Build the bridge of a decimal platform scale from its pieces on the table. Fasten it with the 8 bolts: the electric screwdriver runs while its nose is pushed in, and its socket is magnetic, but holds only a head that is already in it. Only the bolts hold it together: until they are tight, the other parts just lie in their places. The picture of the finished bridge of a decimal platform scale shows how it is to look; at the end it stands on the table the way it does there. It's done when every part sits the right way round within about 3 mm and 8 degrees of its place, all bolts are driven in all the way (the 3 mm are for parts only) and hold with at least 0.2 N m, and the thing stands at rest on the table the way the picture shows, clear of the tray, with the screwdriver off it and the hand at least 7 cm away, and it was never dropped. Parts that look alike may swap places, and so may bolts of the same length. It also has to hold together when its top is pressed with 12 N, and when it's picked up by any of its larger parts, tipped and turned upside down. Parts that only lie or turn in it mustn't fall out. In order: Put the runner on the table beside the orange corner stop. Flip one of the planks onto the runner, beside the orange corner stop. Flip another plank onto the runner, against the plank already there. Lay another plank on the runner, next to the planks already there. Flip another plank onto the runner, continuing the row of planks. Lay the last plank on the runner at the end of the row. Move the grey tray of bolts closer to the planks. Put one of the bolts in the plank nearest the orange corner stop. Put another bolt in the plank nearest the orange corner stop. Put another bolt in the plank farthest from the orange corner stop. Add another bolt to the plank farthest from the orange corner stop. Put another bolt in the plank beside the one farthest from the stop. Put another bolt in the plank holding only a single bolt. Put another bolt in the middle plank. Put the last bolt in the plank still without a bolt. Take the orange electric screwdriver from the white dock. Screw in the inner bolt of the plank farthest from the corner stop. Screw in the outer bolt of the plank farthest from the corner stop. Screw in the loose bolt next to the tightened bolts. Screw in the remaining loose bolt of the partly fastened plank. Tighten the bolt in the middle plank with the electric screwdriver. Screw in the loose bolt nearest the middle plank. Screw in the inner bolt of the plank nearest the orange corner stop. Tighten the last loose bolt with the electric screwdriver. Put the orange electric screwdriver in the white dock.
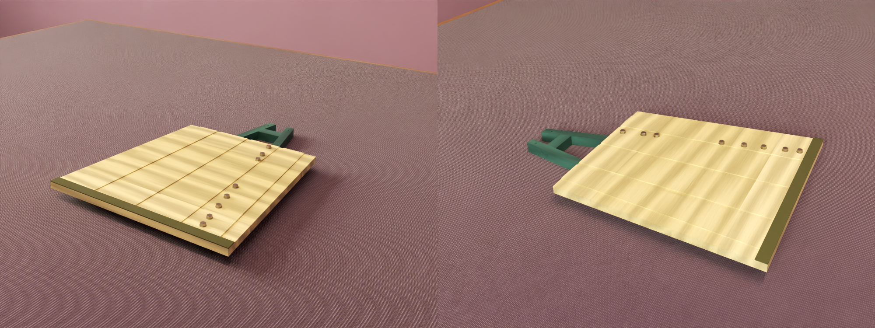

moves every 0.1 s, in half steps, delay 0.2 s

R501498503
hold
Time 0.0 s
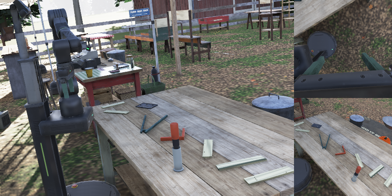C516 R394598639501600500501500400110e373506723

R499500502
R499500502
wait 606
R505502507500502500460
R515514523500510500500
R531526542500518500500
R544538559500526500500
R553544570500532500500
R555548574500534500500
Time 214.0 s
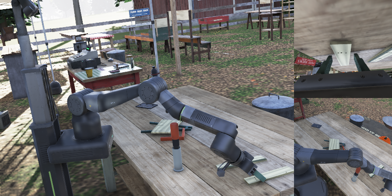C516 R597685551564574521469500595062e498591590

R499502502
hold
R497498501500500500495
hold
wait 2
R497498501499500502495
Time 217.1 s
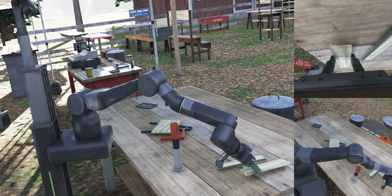C516 R594677557557579523463500593044e498584593

R462454577483476525500
R463456575483476525500
R465458576484476523500
R463460575482476523500
R464462574481476522500
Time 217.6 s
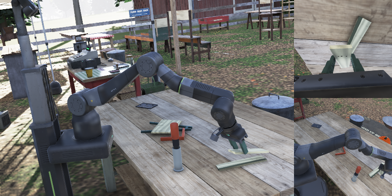C516 R585665577533592520444502583044e498566607

R464464574479478521500
R466468575477478520500
R466468575478478518500
R468470571478478518500
R468470569476478517500
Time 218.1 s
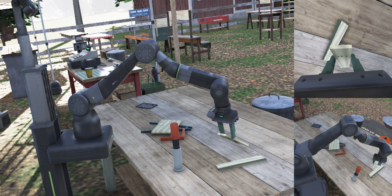C516 R576656597512599507427504568044e496553624

R468472569474476516500
R468472567473478514500
R468472567473478514500
R468474569472478511500
R470478570472478511500
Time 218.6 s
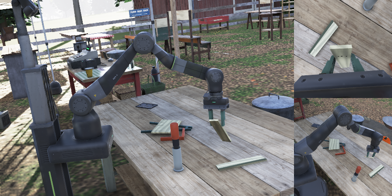C516 R568649615498599484414506550044e493545641

R471480568471480510500
R473484565471480508500
R473488565471478506500
R472490566471480506500
R471492568469480505500
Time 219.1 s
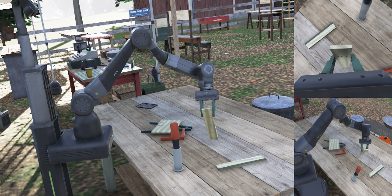C516 R561644633495590458405508530044e488541658

R475494566470480503500
R476496564470480503500
R476496562470480501500
R479502552474484498500
R486514533483490498500
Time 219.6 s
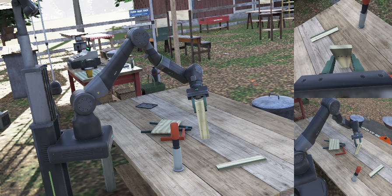C516 R555642652502574433401510508044e484541674

R492522516491496500500
R497522505497498501500
R498518499
R497514496
R497508496
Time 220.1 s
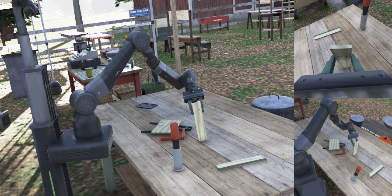C516 R552647659507566425401511500044e484546683

hold
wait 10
R498500499500500500534
hold
hold
R499498497
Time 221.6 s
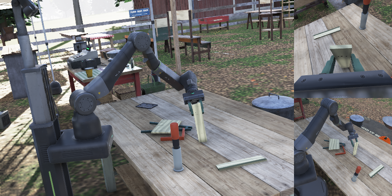C516 R552648659507566425401511500044e485547683

hold
hold
R498498499504500500500
R499498497513498500500
R498496495525498499500
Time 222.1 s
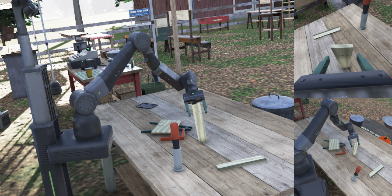C516 R552648658507566425401511500078e485547683

R496494494533498501500
R497494496536496500500
R499494497538496501500
R496492498538496501500
R497492496538496499500
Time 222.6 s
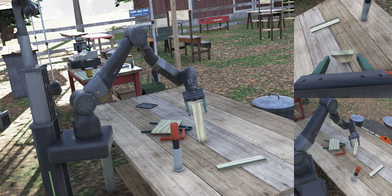C516 R552648658509581442401511500078e481539677

R496494498538496499500
R499496497538496501500
R499496497538496501500
R498496499538496501500
R496496498538496501500
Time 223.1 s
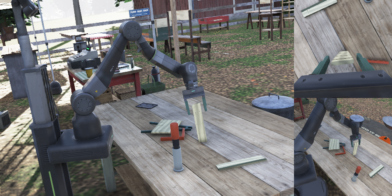C516 R552646658511596474401511500078e476531667

R497498496538496501500
R499498497538496501500
R499498497538496501500
R499500497538496501500
R499500497539496501500
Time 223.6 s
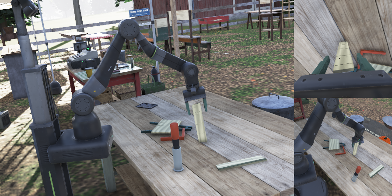C516 R552646657511599509401511500078e475528656

R497502496539496501500
R498504495538496501500
R498504495538496501500
R497502496538496501500
R497502496538496501500
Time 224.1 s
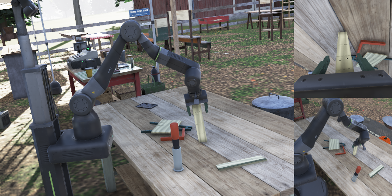C516 R552647656510590543401511501078e479530645

R497502496538496501500
R498504495539496501500
R498504495539496501500
R500504496538496499500
R499504497538496499500
